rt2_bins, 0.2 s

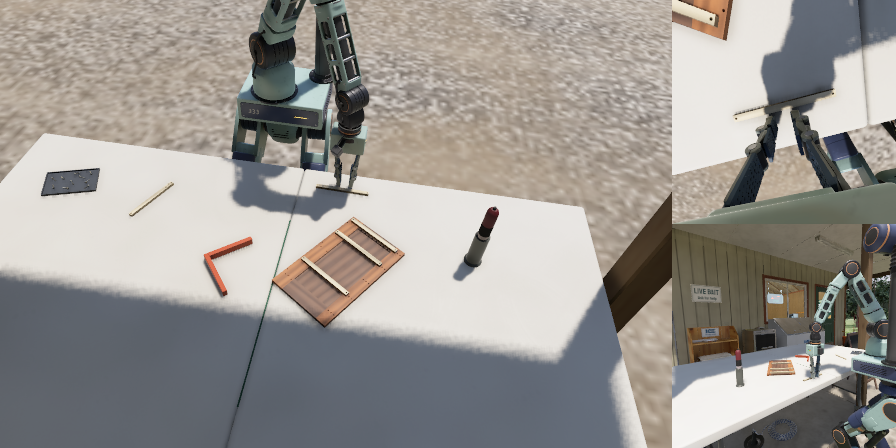R 264 266 31, 0 0 -100, -2 -100 0, 24. Base. Camera 1333 349 1035, -66 -6 -75, -15 99 5

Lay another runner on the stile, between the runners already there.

0 129 128 131 128 128 143 210 128 128 128
